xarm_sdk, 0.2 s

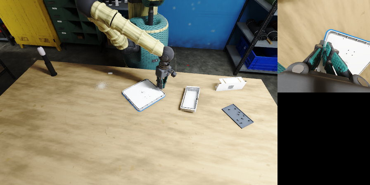R 573 -123 56, 1 -3 -100, 31 -95 3, 6. Base. Camera 1205 -485 750, -65 21 -73, 32 95 -1
arm.set_servo_cartesian([573.2, -123.0, 56.4, 178.5, 0.0, 18.2])
arm.set_gripper_position(49)
base.move(0.0, 0.0, 0.0)

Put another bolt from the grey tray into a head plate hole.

arm.set_servo_cartesian([573.2, -122.2, 64.9, 178.5, -0.1, 18.2])
arm.set_gripper_position(72)
